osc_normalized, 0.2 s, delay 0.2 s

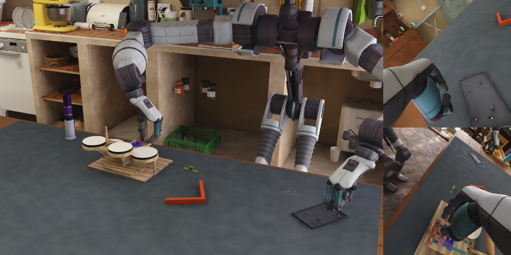R 617 -409 861, -1 -24 -97, 6 97 -24, 16, tips 21 40 154, 34 77 155, 9 77 155. L 781 362 831, 0 0 -100, -91 42 0, 0, tips 24 -44 134, 27 -72 136, 9 -54 93. Base. Camera 2017 472 1547, -84 -41 -37, -44 90 0

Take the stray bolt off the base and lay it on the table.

[0.070, -0.067, 0.048, 0.138, -0.007, 0.011, 0.60, 0.000, 0.000, 0.000, 0.000, 0.000, 0.000, 0.000, 0.000, 0.000, 0.000, 0.000, 0.000, 0.000, 0.000, 0.000, 1.00, 0.000, 0.000, 0.000, 0.000, 0.000, 0.000, 0.000, 0.000, 0.000, 0.000, 0.000, 0.000]
